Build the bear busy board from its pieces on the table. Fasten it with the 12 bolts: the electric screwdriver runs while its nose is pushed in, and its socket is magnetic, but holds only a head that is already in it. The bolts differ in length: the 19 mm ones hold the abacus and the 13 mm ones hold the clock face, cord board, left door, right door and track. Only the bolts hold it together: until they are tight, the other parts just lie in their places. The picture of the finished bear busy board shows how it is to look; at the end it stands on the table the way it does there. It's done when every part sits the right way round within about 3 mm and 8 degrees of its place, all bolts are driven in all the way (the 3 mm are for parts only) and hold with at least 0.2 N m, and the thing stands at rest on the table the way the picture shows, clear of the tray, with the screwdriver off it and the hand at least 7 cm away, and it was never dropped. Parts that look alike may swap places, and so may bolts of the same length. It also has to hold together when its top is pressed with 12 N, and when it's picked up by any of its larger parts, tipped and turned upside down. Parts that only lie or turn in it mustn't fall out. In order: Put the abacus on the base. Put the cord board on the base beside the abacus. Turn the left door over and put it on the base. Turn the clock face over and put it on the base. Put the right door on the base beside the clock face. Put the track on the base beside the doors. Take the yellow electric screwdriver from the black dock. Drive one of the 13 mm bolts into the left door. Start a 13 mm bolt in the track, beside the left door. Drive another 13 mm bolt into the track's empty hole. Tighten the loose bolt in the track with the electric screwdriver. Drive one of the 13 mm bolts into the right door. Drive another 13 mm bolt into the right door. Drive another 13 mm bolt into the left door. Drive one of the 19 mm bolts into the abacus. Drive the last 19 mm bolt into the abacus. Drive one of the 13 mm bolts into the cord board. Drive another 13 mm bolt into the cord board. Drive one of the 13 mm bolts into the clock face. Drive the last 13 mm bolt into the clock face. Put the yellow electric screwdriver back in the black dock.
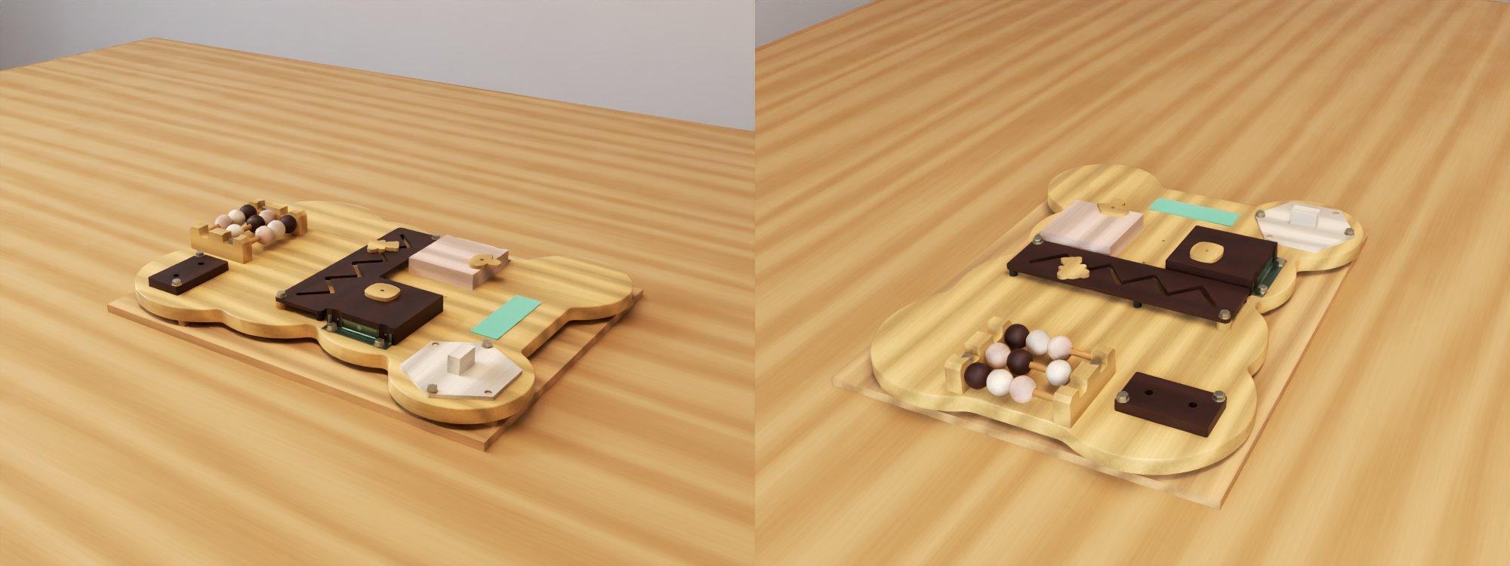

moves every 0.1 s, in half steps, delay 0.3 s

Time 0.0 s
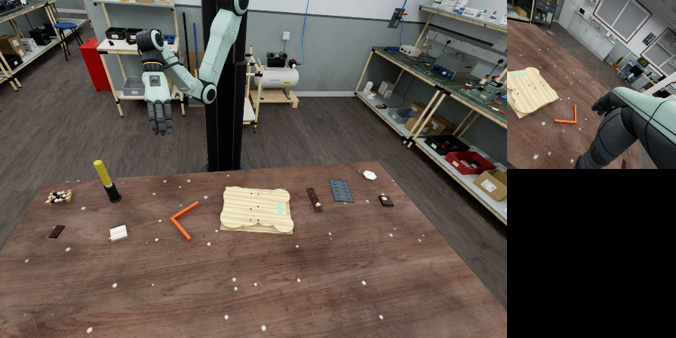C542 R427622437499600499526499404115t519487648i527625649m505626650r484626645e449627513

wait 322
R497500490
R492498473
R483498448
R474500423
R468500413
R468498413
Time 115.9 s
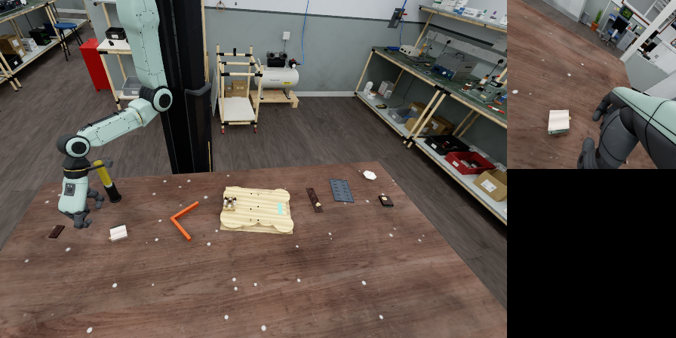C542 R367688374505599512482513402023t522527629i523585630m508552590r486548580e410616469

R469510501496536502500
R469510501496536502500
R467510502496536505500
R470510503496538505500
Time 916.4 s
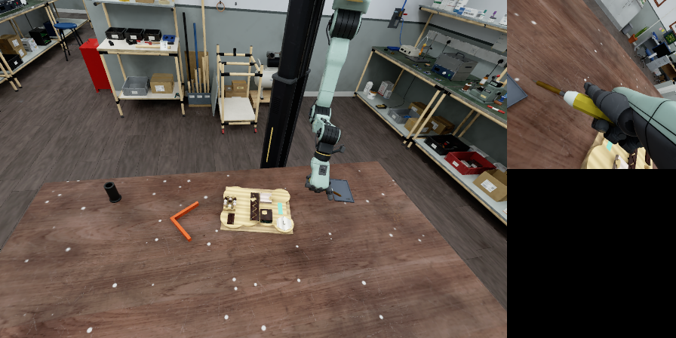C542 R574685418473594520510523403000t580614595i528541584m506539570r484537560e597647515

R455454456481474520500
R456458458481474520500
R460466465482476521500
R468472472484476520500
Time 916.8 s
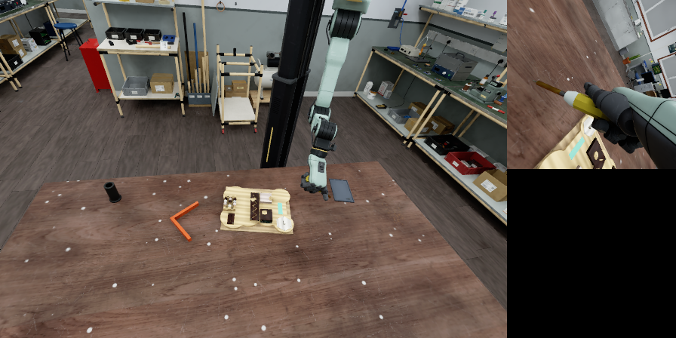C542 R562675406456590500527514405000t580614595i528541584m507539570r484537560e595646511

R475478475484474520500
R475480475481474520500
R474482478482474521500
R473482480484474520500
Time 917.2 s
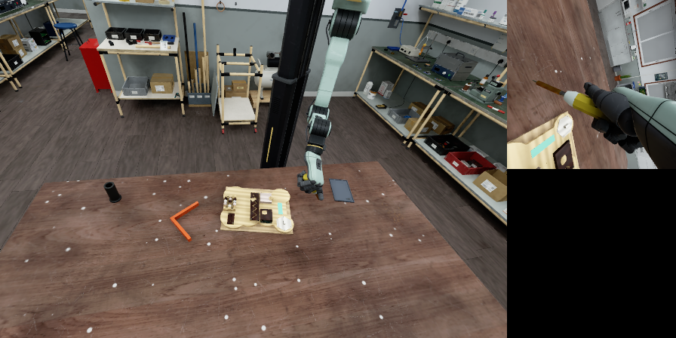C542 R554668398444580480543508410000t580614595i528541584m507538570r484538560e593646511

R472482479484474520500
R472480479482474521500
R472480479481474520500
R471482480483474519500
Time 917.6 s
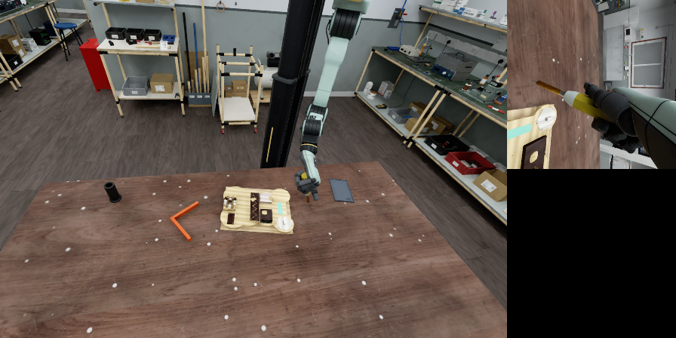C542 R547664392437566458559506420000t580614595i528541584m507538570r484538559e592646514

R471480480484474520500
R471482480484474520500
R477494483488478516500
R485510490492486511500
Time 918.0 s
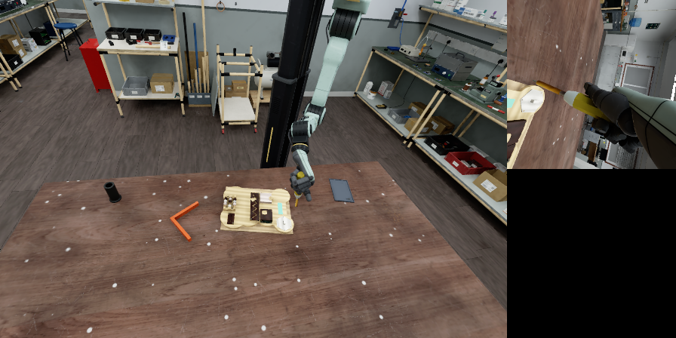C542 R541659386438549438573507432000t580614595i528541584m507539570r484538559e589646514

R493522495
R497530499498498501500
R500522500
hold
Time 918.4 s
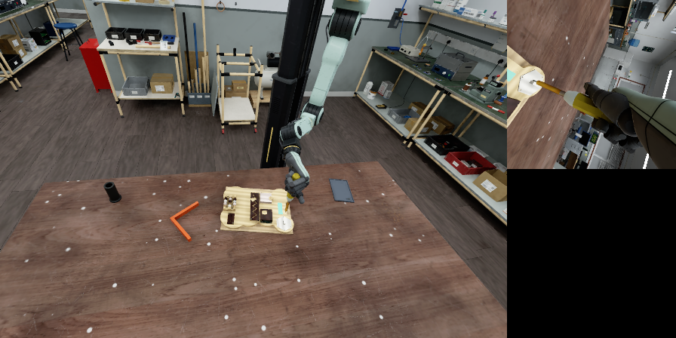C542 R537660382442538428580510440000t580614595i528541584m507539570r484538559e586646514

hold
hold
R501498502502500499500
hold
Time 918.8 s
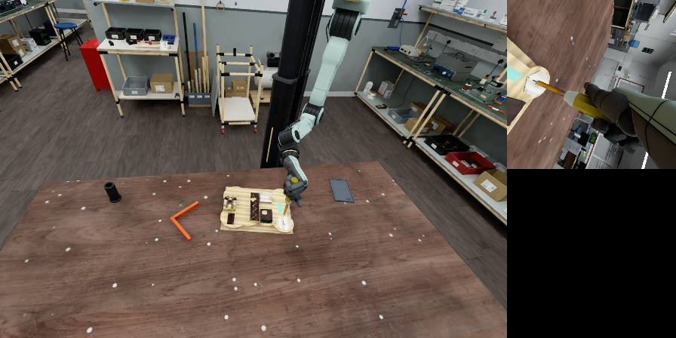C542 R537663382442538428580509441000t580614595i528541584m507539570r484538559e586646514

hold
R500498500502500499500
hold
hold
hold
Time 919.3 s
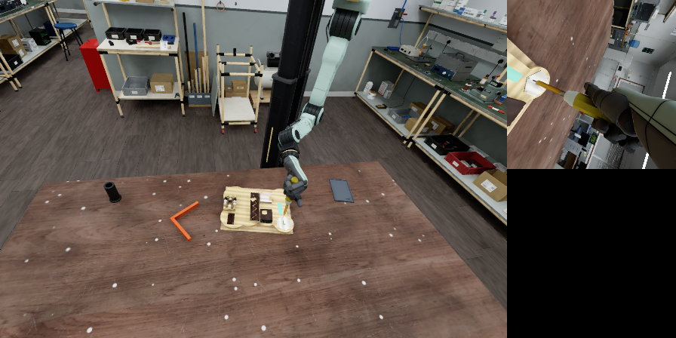C542 R537663382442538428580509441000t580614595i528541584m507539570r484538559e586646514

hold
hold
hold
hold
R501502502
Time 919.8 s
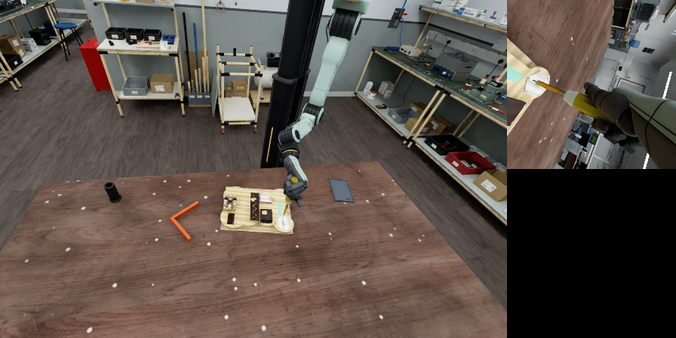C542 R537663382442538428580510441000t580614595i528541584m507539570r484538559e586646514

R501512502
R503514501
R502510499
R500504500
R498502501
R498502501
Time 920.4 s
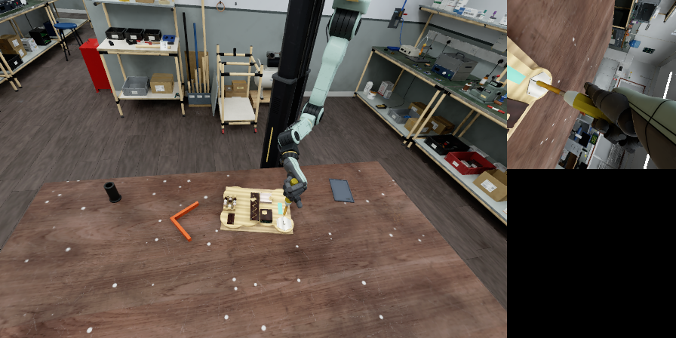C542 R537666382442538428580510441000t580614595i528541584m507539570r484538559e586646514

hold
R499502503
R497502504
R498502505
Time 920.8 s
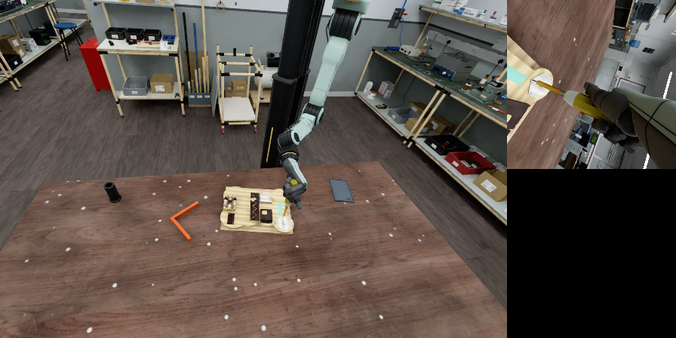C542 R537666382442538428580509441000t580614595i528541584m507539570r484538559e586646514

R498502505
hold
R502498499
hold
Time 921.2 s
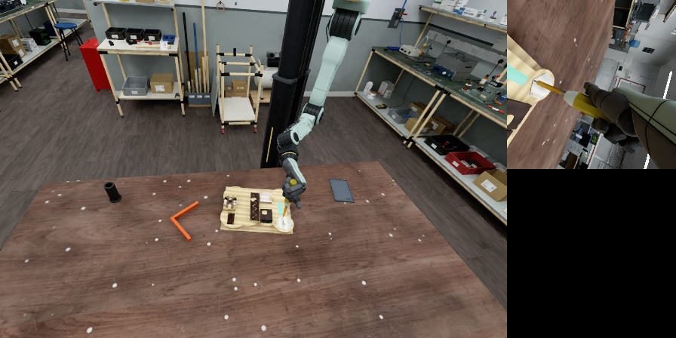C542 R537667383442539428580509441000t580614595i528541585m507539570r484538559e586646515

R502500499
R502500499
R502498499
hold
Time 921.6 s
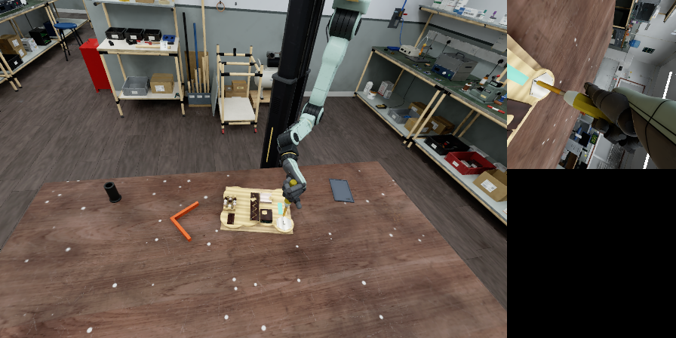C542 R537667383442538428580509440000t580614595i528541585m507539570r484538559e586646514

hold
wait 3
R500500500
R500502500
R501504502
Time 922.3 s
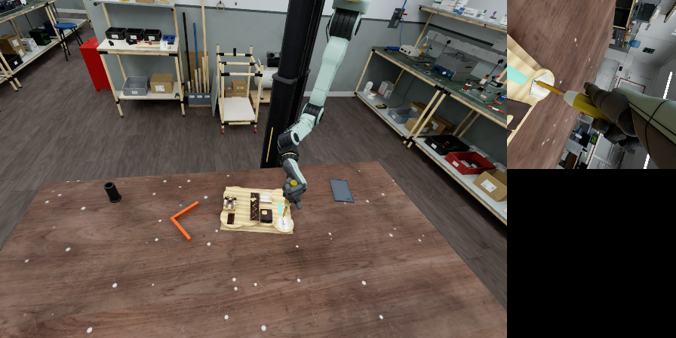C542 R537667382442538428580510441000t580614595i528541585m507539570r484538559e586646514

R501504502
R500502500
R499502498
R499504498
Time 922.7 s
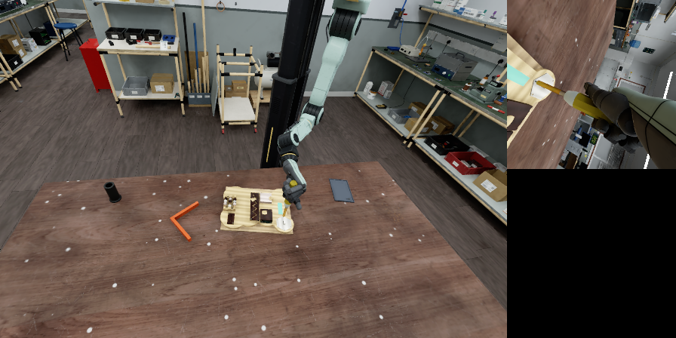C542 R537668382442538428580510441000t580614595i528541585m507539570r484538559e586646514

R499508498
R499510498
R499510498
hold
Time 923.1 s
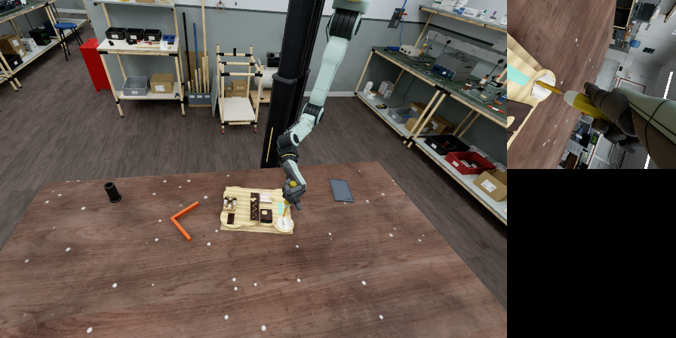C542 R537669382442539428580510441000t580614595i528541584m507539570r484538559e586646514

R500508500
R500508500
hold
R500508500
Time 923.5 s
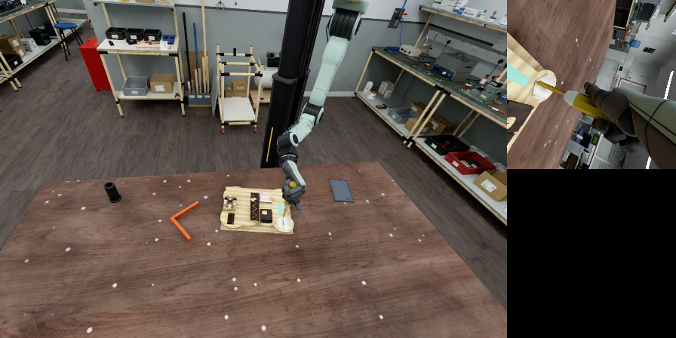C542 R537669382442540429580509441000t580614595i528541584m507539570r484538559e586645513

hold
hold
hold
hold
